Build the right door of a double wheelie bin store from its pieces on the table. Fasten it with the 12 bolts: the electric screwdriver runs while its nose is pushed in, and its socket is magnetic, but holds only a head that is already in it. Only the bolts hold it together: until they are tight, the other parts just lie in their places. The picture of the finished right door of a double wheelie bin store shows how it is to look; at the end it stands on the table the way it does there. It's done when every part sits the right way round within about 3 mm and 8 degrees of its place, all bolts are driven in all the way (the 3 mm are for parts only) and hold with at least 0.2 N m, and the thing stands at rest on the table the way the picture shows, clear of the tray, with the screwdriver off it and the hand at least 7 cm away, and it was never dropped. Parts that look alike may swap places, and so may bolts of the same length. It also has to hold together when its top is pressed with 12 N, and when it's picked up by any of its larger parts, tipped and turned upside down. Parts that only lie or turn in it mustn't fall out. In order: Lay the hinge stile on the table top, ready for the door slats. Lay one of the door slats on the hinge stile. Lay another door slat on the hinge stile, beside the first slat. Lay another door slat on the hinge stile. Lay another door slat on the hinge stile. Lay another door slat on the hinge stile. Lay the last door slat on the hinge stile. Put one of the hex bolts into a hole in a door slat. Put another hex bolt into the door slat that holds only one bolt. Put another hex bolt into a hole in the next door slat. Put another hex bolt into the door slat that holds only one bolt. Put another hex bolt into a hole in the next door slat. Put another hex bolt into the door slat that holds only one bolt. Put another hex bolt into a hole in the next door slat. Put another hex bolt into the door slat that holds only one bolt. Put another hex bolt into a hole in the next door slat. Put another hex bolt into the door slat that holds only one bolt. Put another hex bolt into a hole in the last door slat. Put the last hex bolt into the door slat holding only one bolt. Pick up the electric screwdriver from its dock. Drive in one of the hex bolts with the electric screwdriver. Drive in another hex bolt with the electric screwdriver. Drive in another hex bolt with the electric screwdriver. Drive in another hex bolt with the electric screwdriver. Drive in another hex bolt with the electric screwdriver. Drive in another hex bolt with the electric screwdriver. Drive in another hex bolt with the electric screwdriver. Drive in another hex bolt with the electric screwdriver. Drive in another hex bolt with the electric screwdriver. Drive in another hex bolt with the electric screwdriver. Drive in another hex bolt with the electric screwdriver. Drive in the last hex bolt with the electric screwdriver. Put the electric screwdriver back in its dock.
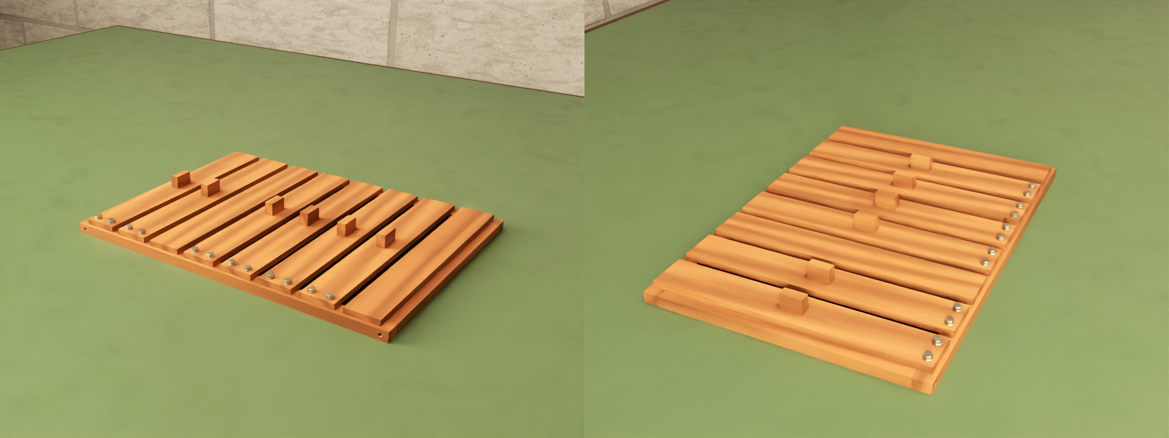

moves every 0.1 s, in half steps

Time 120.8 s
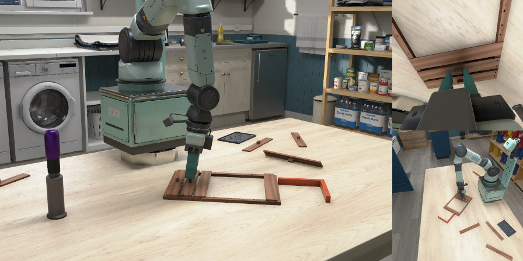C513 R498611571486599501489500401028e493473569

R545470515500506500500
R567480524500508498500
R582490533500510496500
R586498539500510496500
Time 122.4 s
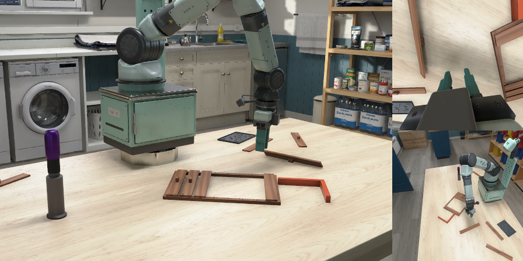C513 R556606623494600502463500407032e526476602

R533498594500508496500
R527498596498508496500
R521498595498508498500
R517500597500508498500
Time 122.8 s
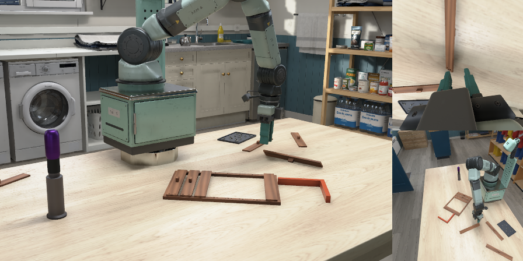C513 R562605644497600501457500410032e533476618

R510504603500508496500
R504506604498508496500e516510579
R500508602498506498500
R497512596500506498500
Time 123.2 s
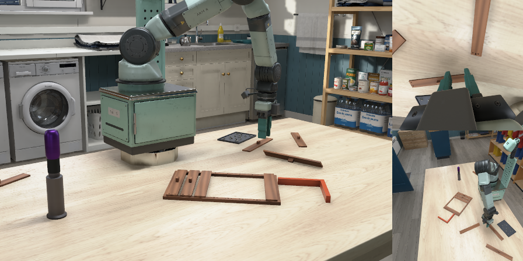C513 R563607666499600500452500412032e536478635

R495516586500508498500
R494518574500506498500
R493514550500504498500
R496510528
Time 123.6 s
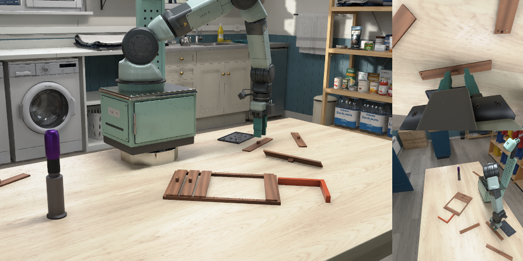C513 R562610682500600500448500415032e537482648

R499504512
R500502504500500500500
R500500500
hold
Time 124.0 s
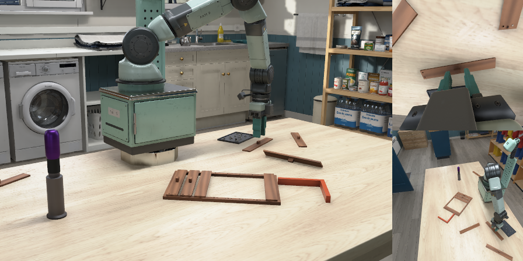C513 R562611683500600500448500415032e537482650

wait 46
R500500500500500500496
R500506502
R500514504
R498524502500500500506
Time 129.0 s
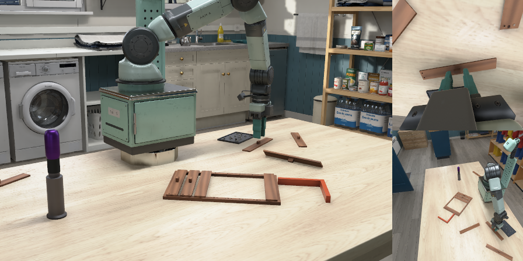C513 R562612684500600500448500415028e537483651

R498528502
R500524502
R500518500
hold
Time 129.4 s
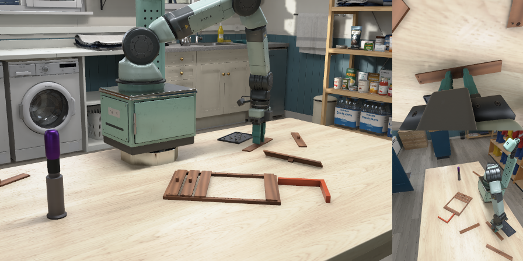C513 R562617684500600500448500415028e539487653

hold
hold
R500500500500500500494
hold
hold
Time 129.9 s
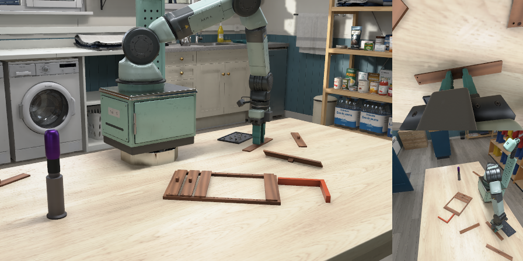C513 R561618684500600500448500415022e539487653

R500500500500500500494
hold
R500500500500500500494
hold
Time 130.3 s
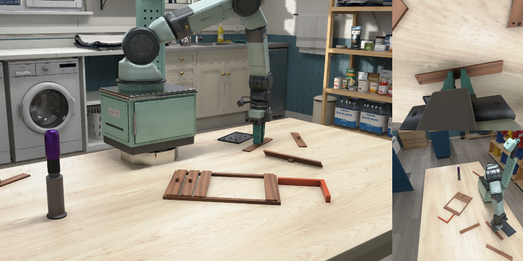C513 R562618684500600500448500415017e539487653

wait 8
R500498500
R500490500
R500480498500502500500
R500470492500506500500
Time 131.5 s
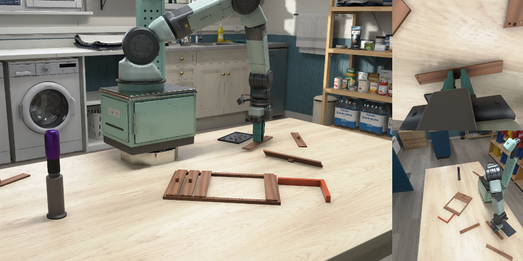C513 R561615683500600500447500415017e538485652

R505462476500514500500
R511460451500526500500
R514464431500536500500
R513472415500546500500
